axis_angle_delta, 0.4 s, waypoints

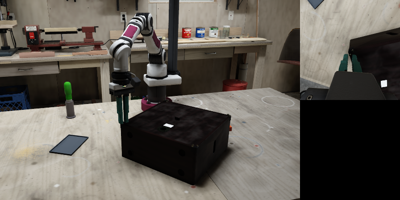R 453 -256 157, 6 0 -100, -35 94 -2, 10. Camera 1333 -389 553, -91 24 -34, 26 97 0

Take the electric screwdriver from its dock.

position: 0.1 0.0 1.0; rotation: 0.82 0.56 -0.09 0.1
